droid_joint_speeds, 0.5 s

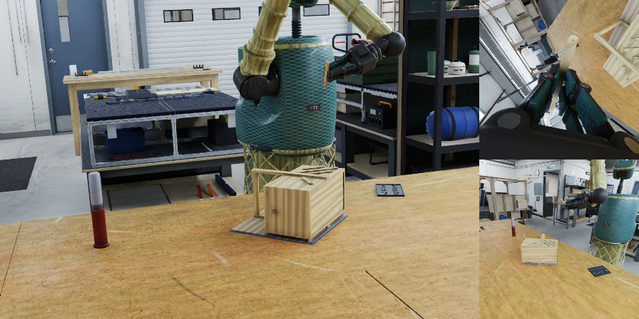R joints 151 -6 28 104 -59 -103 97, 647 -156 463, -8 -94 -34, 70 19 -69, 12. Torso joints 610. Base. Camera 2355 -1064 626, -92 31 -22, 33 94 -5

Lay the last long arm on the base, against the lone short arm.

[-0.02, 0.10, -0.12, -0.01, 0.07, 0.33, 0.56, 1.00, 0.000, 0.000, 0.000, 0.000]
